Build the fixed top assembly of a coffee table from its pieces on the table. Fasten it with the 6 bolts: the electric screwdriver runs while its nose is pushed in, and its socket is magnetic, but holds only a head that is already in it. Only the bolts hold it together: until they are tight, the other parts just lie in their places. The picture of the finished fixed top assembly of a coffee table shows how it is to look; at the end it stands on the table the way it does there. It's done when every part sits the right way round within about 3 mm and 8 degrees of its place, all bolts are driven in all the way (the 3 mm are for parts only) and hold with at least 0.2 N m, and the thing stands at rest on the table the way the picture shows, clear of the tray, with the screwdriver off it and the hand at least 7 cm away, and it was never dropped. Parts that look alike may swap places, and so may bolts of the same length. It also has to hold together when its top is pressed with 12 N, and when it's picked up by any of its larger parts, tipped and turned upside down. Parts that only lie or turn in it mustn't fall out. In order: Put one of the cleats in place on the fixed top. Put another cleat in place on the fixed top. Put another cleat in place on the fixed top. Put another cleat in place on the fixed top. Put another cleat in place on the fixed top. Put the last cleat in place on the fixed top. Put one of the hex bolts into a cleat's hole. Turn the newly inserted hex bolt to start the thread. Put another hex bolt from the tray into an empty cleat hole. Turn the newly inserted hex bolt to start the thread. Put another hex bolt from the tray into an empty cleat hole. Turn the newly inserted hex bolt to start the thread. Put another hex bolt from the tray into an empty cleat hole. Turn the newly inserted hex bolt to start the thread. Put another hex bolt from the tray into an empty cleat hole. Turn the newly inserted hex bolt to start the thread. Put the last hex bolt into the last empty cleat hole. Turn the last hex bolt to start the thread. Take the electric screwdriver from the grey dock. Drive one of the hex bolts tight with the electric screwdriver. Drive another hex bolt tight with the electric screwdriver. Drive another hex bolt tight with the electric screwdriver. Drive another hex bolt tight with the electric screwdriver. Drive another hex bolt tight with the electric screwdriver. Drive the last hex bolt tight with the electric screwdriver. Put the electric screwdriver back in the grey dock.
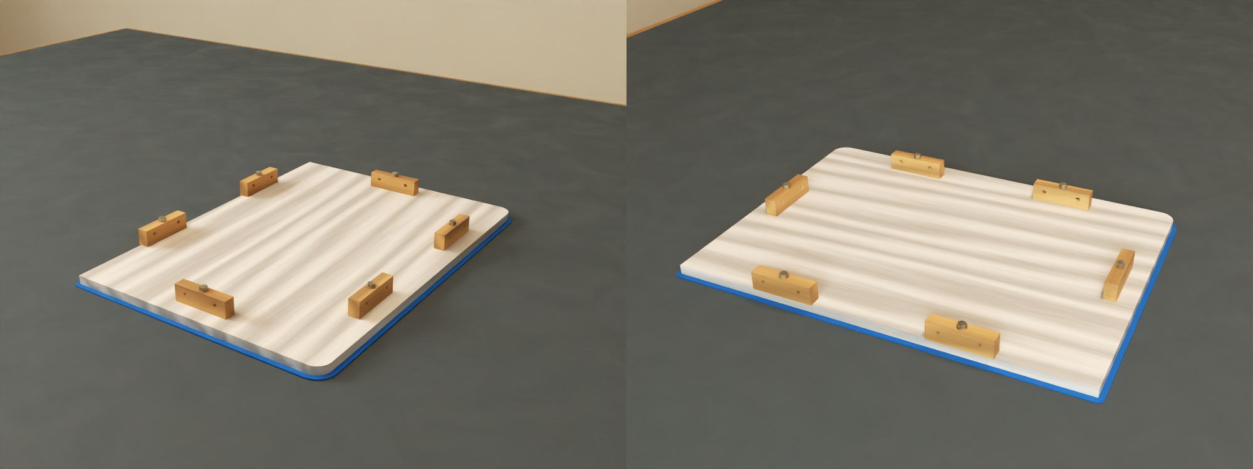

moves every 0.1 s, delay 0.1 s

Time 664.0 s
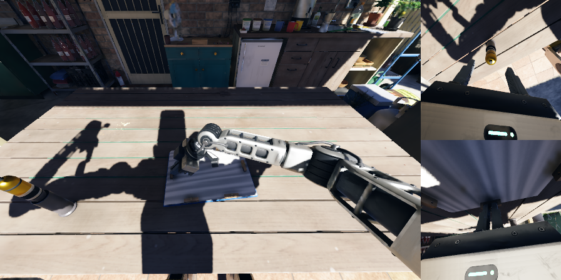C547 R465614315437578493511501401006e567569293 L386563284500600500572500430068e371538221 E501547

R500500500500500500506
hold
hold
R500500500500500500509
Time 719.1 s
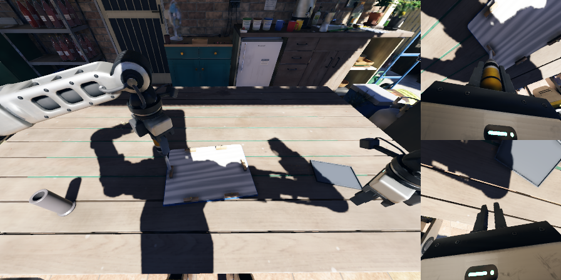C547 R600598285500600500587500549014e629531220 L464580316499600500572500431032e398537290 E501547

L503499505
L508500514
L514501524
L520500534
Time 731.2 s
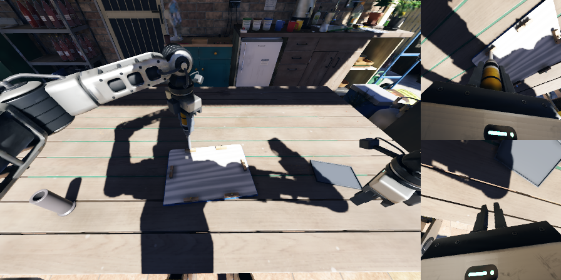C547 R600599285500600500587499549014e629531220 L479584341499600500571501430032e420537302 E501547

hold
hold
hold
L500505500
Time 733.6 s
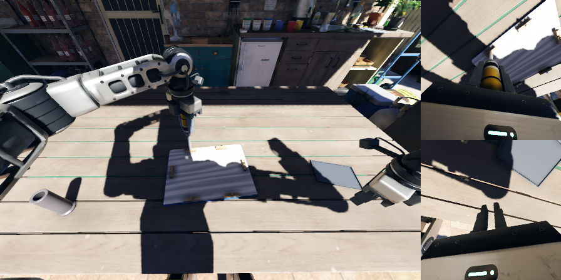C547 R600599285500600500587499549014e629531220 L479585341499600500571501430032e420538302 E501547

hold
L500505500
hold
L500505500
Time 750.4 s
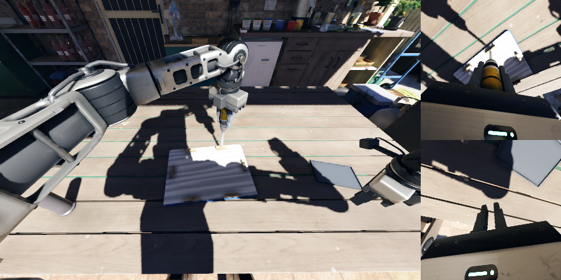C547 R600599285500600500587500549014e629531220 L512582345499600500572501430032e452534306 E501547

L500501500
L500501500
L500501500
L500501499
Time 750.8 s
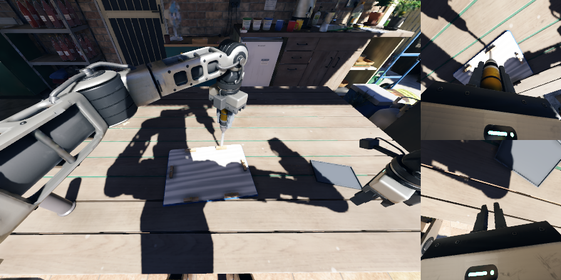C547 R600599285500600500587500549014e629531220 L512582345499600500571501430032e452534306 E501547

hold
hold
hold
L500499500
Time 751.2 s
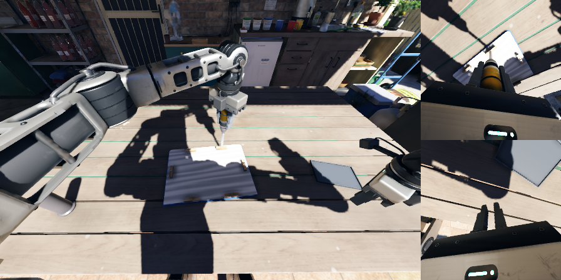C547 R600599285500600500587500549014e629531220 L512583344499600501571501430032e452534306 E501547

hold
hold
hold
hold
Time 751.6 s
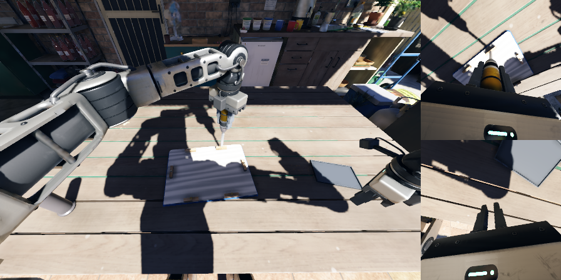C547 R600599285500600500587500549014e629531220 L512583345499600500572501430032e452534306 E501547

hold
L500501500
L500503500
L500504500
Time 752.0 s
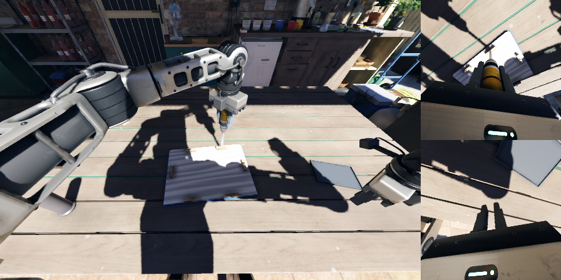C547 R600599285500600500587499549014e629531220 L512583345499600501572501430032e452534306 E501547

L500505500
L499505500
hold
L500505500
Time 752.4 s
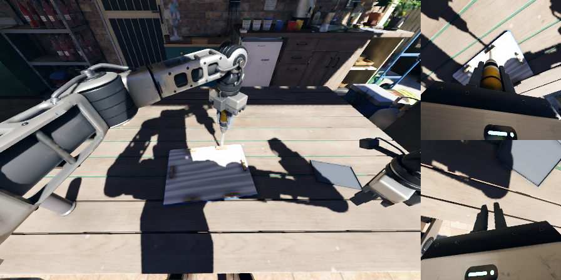C547 R600599285500600500587499549014e629531220 L512583345499600501571501430032e452535306 E501547

L500505500
hold
L499505500
hold
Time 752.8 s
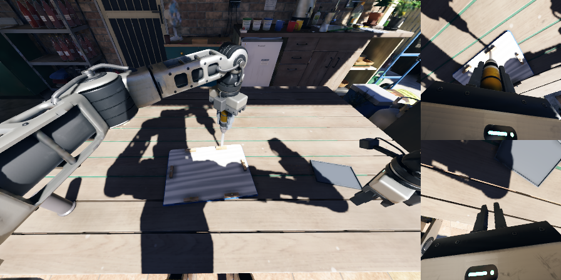C547 R600599285500600500587499549014e629531220 L512584345499600501572501430032e452535306 E501547

L500505500
L500505500
hold
L499505500
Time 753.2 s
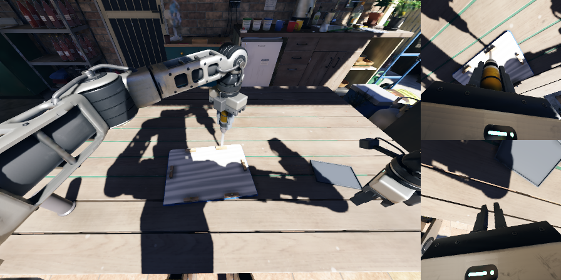C547 R600599285500600500587499549014e629531220 L512584345499600501572501430032e452535306 E501547

L499506500
hold
L500505500
hold
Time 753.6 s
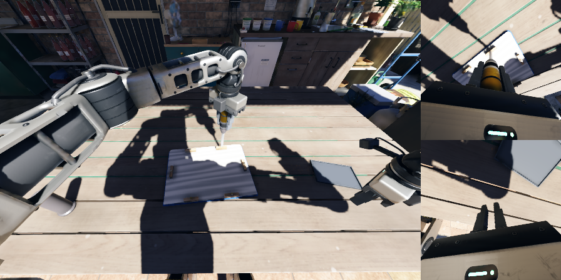C547 R600599285500600500587499549014e629531220 L512584345499600500572501430032e452535306 E501547

L500505500
hold
L500506500
hold
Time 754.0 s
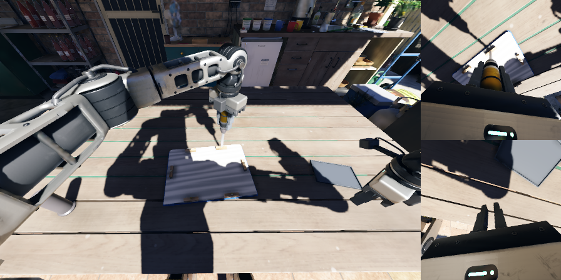C547 R600599285500600500587499549014e629531220 L512584345499600500572501430032e452535306 E501547

hold
hold
hold
L499506500
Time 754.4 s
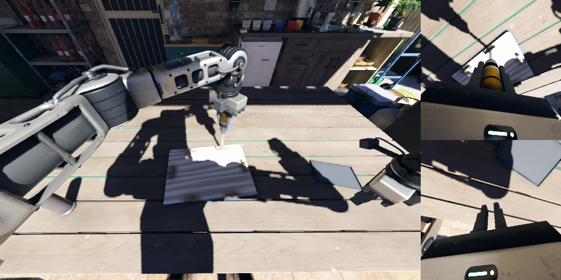C547 R600599285500600500587499549014e629531220 L512584345499600500572501430032e452535306 E501547

hold
hold
hold
hold
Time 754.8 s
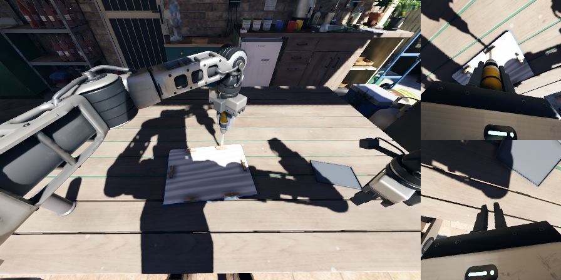C547 R600599285500600500587499549014e629531220 L512585345499600500572501430032e452535306 E501547

L500506500
hold
hold
hold
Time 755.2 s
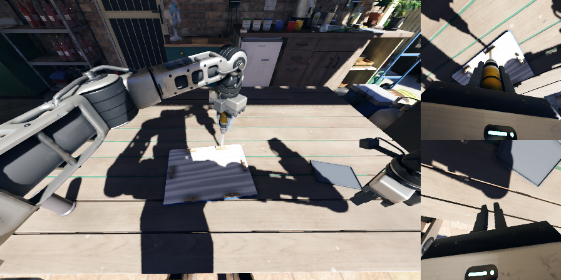C547 R600599285500600500587499549014e629531220 L512585345499600500572501430032e452535306 E501547

L500506500
hold
hold
hold
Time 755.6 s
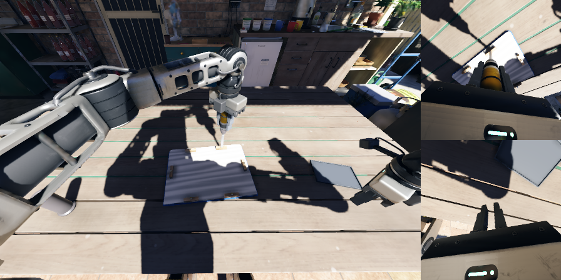C547 R600599285500600500587499549014e629531220 L512585345499600500572501430032e452535306 E501547

L500506500
hold
hold
hold
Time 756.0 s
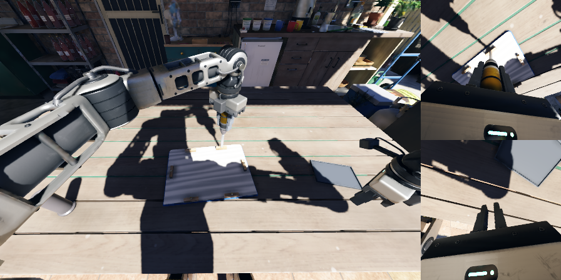C547 R600599285500600500587499549014e629531220 L512585345499600500572501430032e452535306 E501547

L499506500
hold
L500506500
hold
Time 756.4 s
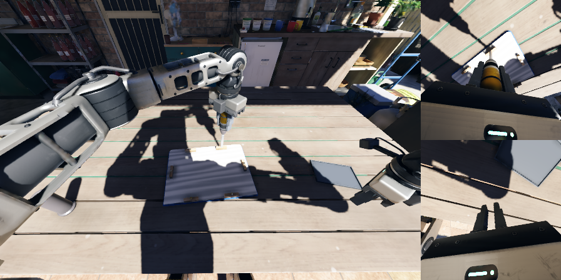C547 R600599285500600500587499549014e629531220 L512585345499600500572501430032e452536306 E501547

hold
hold
hold
hold
hold
L500507500
hold
L500506500
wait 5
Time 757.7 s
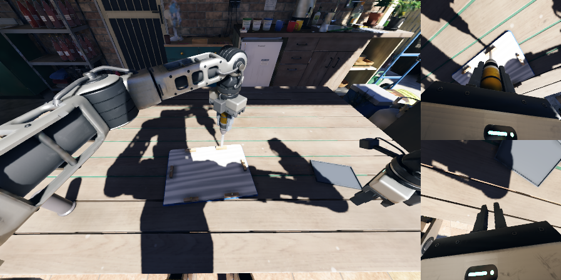C547 R600599285500600500587499549014e629531220 L512585345499600500572501430032e452536306 E501547

hold
hold
Le497485501
hold
hold
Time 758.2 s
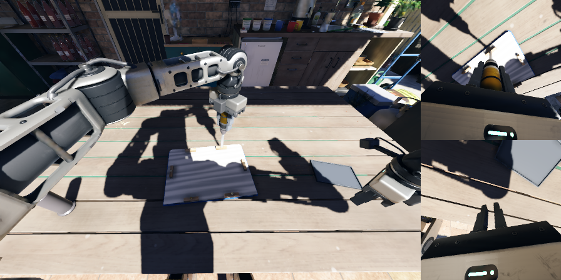C547 R600598285500600501587499549014e629531220 L512585345499600500572501430032e452531306 E501547

hold
hold
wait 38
L500505500
L499503500
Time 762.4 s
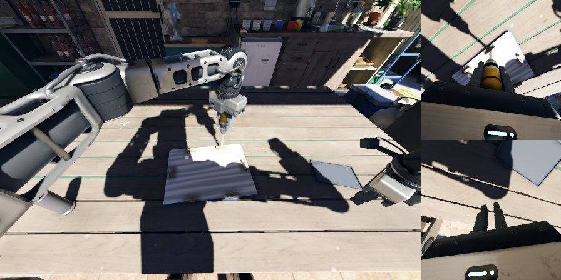C547 R600598285500600500587499549014e629531220 L512585345499600501572501430032e452531306 E501547

L499499500
L499494500
L499490500
L500487500
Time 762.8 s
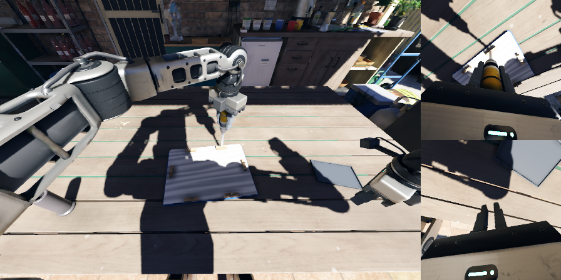C547 R600598285500600500587500549014e629531220 L512583345499600500571501430032e451529306 E501547

L501490499
L502496498
L506499493
L513499485
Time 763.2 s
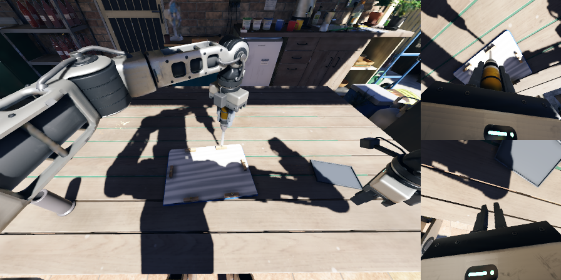C547 R600598285500600500587500549014e629531220 L513580343499600500572501430032e452528306 E501547

L521499475
L528499466
L530499463
L528499466
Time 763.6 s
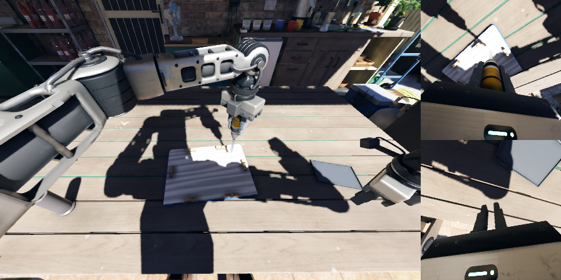C547 R600598285500600500587500549014e629531220 L524580330499600501572501430032e457528305 E501547

L521500474
L513500484
L506500492
hold
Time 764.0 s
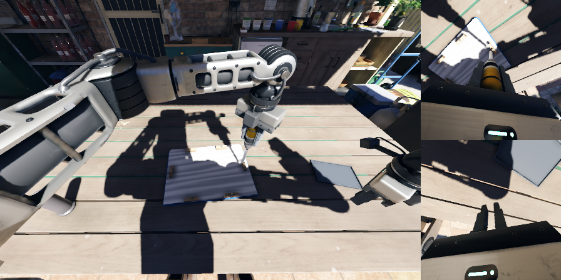C547 R600598285500600500587500549014e629531220 L530580322499600501572501430032e461528304 E501547

hold
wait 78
L502500500
L505501502
L506501502
